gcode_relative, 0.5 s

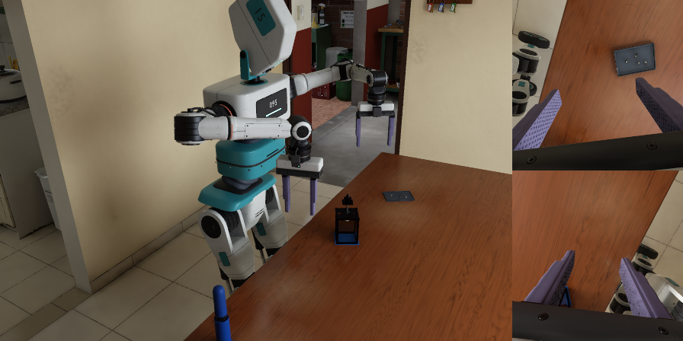R 418 -289 998, 0 0 -100, -97 -25 0, 66. L 410 318 1000, 0 0 -100, 86 50 0, 109. Base. Camera 1050 -1384 1700, -53 74 -41, 82 56 -5

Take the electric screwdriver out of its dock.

T1 G91 G1 X-1.3 Y-18.5 Z0.0 A0.0 B0.0 C3.9 S75.9
